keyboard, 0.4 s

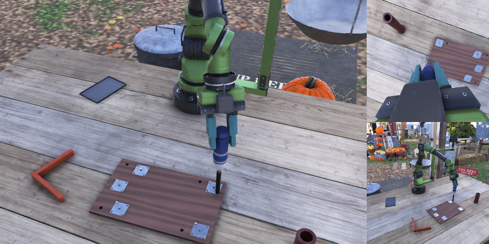R 81 538 584, 6 93 -36, -99 0 -17, 34. Camera 1502, -1 64 77, 100 1 0

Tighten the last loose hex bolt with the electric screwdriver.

> a1 f2 s1 x34
